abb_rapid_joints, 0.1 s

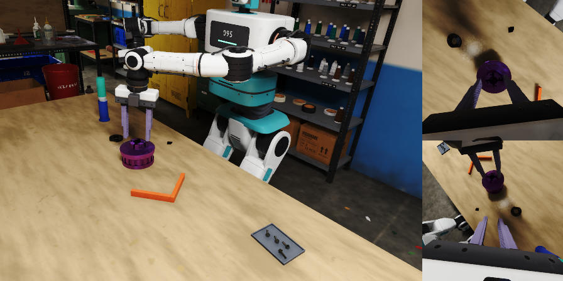R joints 74 66 -69 121 -84 73 13, 424 -180 941, 16 43 -89, 66 -72 -23, 30. L joints 86 6 -90 63 -94 85 -79, 550 5 860, 3 -4 -100, -69 72 -6, 64. Torso joints 332. Base. Camera 1010 854 1337, -61 -64 -46, -74 67 6
T_ROB_R: MoveAbsJ [74.2,66.0,-68.7,120.7,-84.4,72.9,13.0], vmax, fine, tool0;
T_ROB_R: g_MoveTo 30.0;
T_ROB_L: MoveAbsJ [85.5,6.4,-89.9,63.0,-94.2,84.5,-79.5], vmax, fine, tool0;
T_ROB_L: g_MoveTo 64.1;
Set_torso [332.2];
Set_base [0.0,0.0,0.0];

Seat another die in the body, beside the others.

T_ROB_L: MoveAbsJ [85.5,6.5,-89.9,63.4,-94.2,84.6,-78.9], vmax, fine, tool0;
T_ROB_L: g_MoveTo 69.1;
Set_base [0.1,0.1,0.0];
